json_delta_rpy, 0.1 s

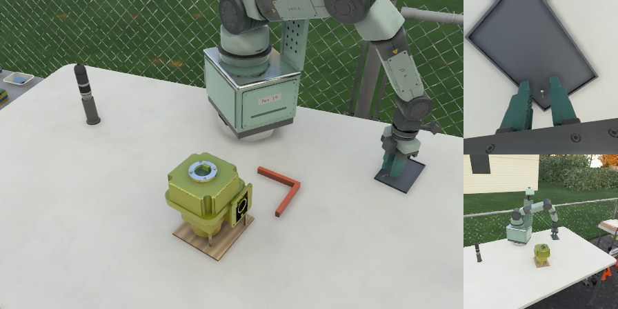R -260 402 29, 0 0 -100, 7 100 0, 26. Camera 514 995 810, -32 -69 -65, -91 42 0

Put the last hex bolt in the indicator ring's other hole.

{"arm": {"position": {"x": -0.4, "y": 0.6, "z": -2.1}, "rotation": {"roll": 0.0, "pitch": 0.0, "yaw": -0.7}, "grip": 0.16}}
